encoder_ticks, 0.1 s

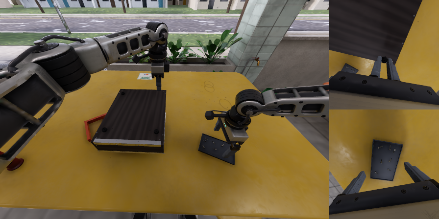R joints 105 57 -125 124 -96 67 -23, 350 -234 68, 0 0 -100, 100 -4 0, 110. L joints 93 4 -86 50 -90 95 -43, 560 26 192, 0 0 -100, 100 0 0, 16. Torso joints 365. Base. Head 0 45. Camera 121 0 480, 71 0 -71, 0 -100 0
3243,2702,621,3455,956,2808,1789,110,3109,2089,1064,2617,1026,3131,1554,16,365,0,0,2048,2048,2561

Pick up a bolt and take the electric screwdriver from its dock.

3243,2702,621,3455,956,2808,1789,110,3097,2069,1059,2581,1020,3115,1537,13,365,0,0,2048,2050,2561
